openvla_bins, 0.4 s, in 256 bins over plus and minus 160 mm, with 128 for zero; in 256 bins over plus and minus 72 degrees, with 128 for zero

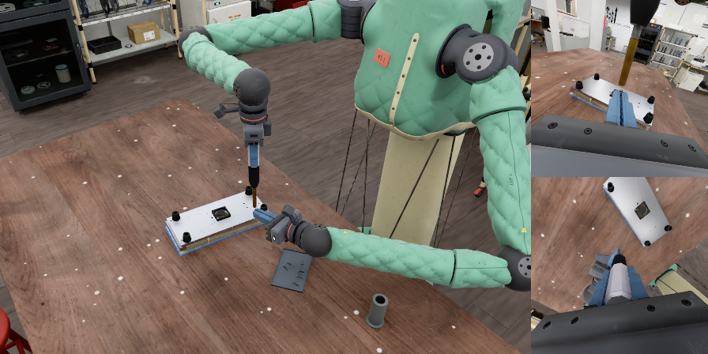R -31 -51 1204, 0 78 62, -5 -62 78, 29. L -21 107 1321, -76 -29 58, 64 -48 60, 2. Base. Camera 1061, 0 -78 -62

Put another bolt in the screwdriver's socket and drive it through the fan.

129 134 132 128 129 129 44 128 128 128 128 128 128 1 128 128 128
